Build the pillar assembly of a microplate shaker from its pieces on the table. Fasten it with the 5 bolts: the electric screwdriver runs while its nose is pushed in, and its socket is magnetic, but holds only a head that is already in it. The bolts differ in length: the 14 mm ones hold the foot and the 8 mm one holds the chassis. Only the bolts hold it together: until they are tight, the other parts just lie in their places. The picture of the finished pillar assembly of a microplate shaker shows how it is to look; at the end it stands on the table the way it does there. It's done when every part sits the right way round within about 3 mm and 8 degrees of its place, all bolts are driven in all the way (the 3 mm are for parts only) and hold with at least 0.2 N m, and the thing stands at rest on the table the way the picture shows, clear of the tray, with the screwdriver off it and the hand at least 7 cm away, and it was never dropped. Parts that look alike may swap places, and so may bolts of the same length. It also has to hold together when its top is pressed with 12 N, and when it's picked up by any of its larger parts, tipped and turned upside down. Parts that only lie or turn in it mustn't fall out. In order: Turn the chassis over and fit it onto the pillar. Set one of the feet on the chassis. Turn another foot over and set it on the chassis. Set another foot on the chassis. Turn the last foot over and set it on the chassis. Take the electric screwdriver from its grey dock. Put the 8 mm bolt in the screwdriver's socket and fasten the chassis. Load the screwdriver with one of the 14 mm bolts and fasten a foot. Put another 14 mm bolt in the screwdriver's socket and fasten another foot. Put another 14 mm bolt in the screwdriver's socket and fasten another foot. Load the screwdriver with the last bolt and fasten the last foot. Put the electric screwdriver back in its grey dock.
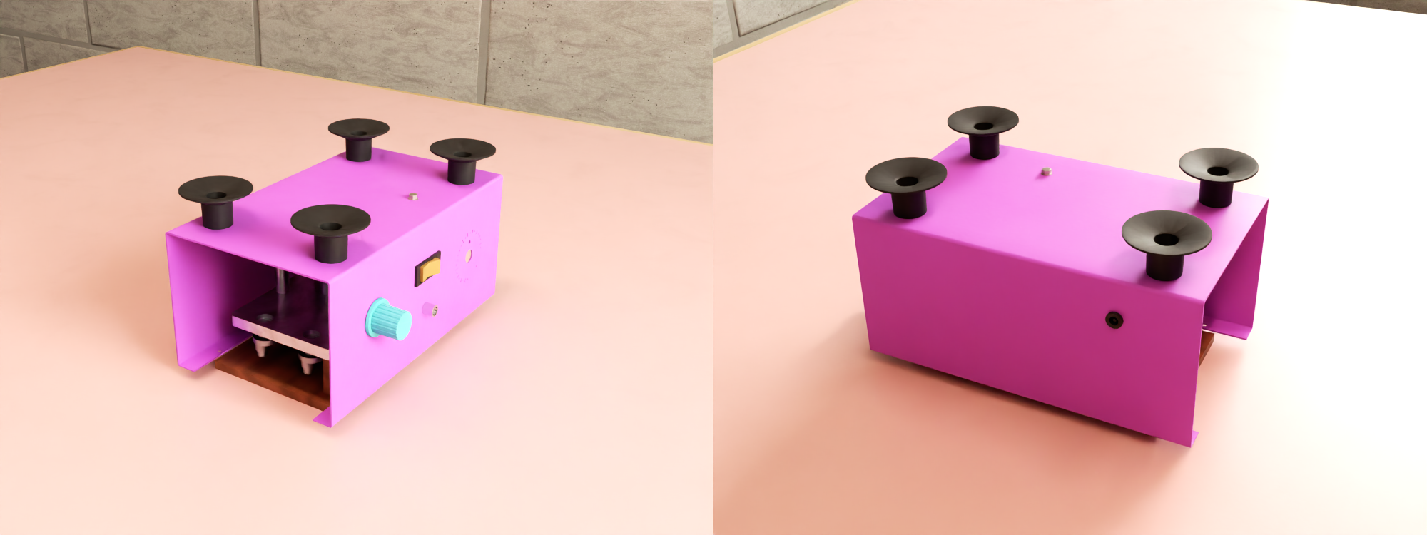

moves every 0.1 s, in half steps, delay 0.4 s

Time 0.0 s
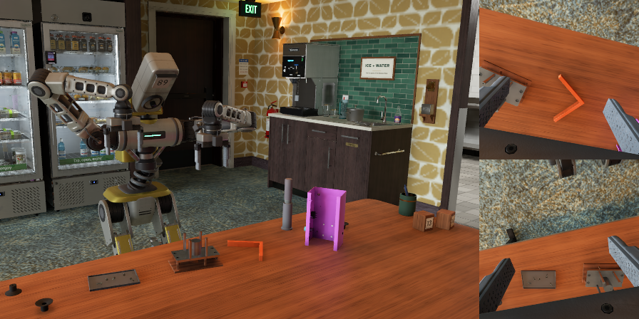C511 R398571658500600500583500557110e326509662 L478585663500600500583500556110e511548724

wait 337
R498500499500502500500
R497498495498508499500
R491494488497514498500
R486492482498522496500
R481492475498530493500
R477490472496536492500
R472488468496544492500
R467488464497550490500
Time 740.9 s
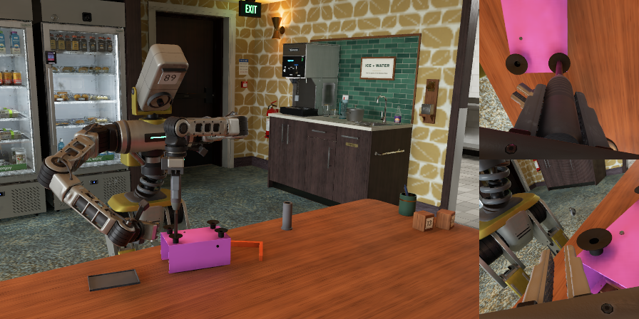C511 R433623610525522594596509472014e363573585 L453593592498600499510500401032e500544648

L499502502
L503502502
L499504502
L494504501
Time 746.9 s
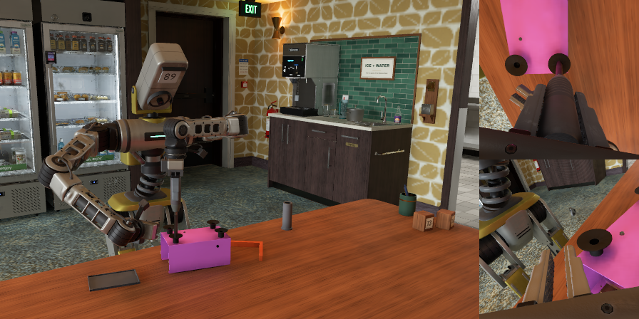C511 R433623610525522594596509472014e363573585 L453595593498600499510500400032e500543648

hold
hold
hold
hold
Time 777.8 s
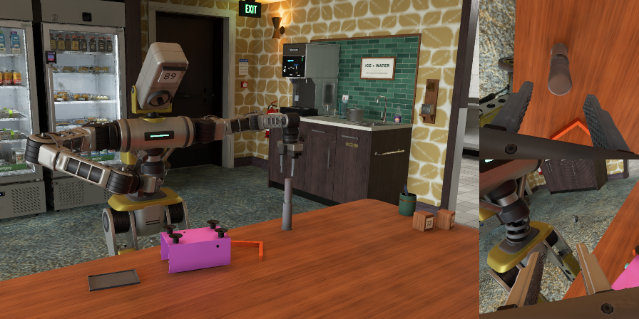C511 R433585610525522594596509473039e354555585 L555598698499600499551500414060e525553763

hold
hold
hold
hold
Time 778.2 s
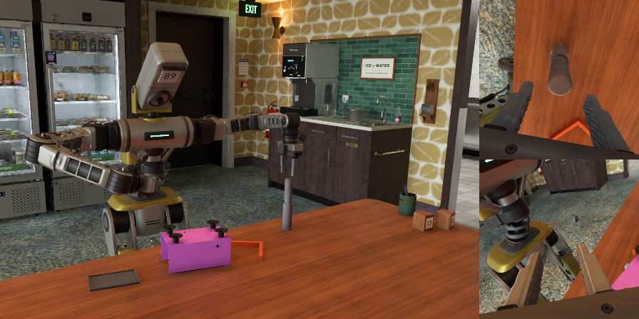C511 R433585610525522594596509473039e354555585 L555598698499600499551500414060e524553763

done
